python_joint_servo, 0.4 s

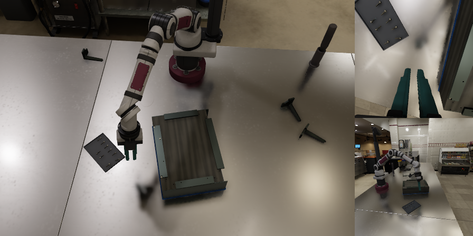R joints 17 50 68 -19 62 -46, 520 -167 115, 13 -7 -99, -22 97 -10, 13. Camera 981 36 1108, -54 -5 -84, -8 100 0
arm.servo_j([0.298, 0.871, 1.190, -0.329, 1.090, -0.804])
arm.gripper.move(0.013)

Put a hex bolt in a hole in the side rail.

arm.servo_j([0.368, 0.853, 1.293, -0.307, 0.967, -0.526])
